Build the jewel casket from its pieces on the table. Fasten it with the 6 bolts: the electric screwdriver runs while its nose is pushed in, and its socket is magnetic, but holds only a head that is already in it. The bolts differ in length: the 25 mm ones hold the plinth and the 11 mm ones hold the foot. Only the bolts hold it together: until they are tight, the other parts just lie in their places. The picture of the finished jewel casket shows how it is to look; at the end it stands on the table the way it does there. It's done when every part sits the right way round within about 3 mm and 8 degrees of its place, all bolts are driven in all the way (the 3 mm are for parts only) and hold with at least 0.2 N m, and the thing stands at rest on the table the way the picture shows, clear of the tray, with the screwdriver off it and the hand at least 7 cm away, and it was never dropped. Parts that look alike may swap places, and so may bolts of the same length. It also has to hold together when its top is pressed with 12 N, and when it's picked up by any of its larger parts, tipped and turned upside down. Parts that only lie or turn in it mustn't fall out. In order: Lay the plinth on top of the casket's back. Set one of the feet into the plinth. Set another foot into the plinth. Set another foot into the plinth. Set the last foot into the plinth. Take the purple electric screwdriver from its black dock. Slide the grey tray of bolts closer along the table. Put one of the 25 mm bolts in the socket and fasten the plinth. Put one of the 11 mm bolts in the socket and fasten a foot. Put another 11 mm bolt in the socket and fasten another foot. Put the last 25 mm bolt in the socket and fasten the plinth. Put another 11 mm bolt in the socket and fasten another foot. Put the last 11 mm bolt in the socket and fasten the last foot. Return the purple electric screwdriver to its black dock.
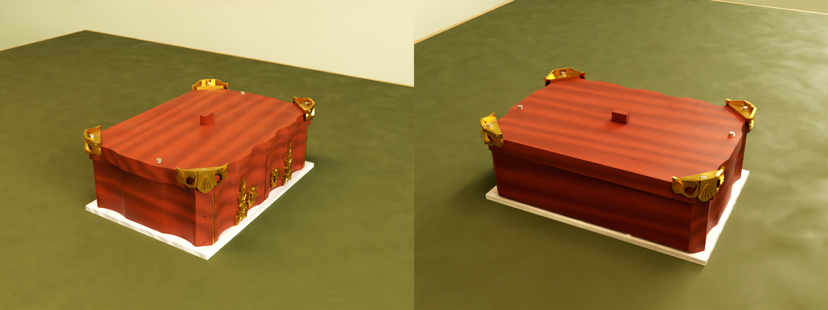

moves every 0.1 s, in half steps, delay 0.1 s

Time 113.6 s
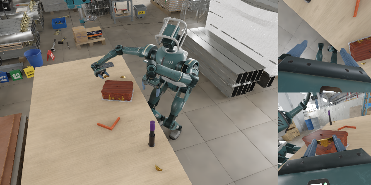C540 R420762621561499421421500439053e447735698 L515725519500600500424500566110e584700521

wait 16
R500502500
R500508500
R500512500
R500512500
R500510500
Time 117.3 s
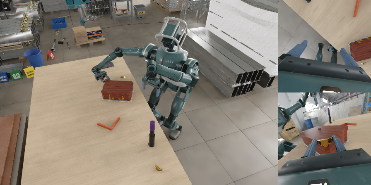C540 R420771620561499421421500439053e446738694 L516725519500600500424500566110e584700521

hold
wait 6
R501500498
R502500497498498499500
R502500497
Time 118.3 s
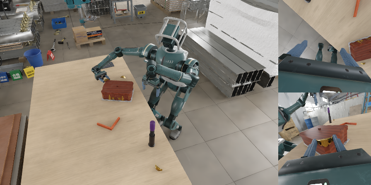C540 R420771620561500421421500439053e446738694 L515725519500600500424500566110e584700521

R503502495
hold
R505502498
hold
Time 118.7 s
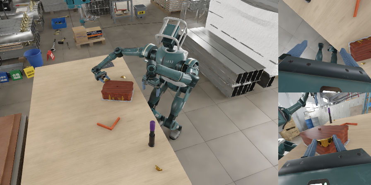C540 R421772619562499421421500438053e446739694 L515725519500600500424500566110e584700521

R501502498500502500500
hold
R501502498500498500500
hold
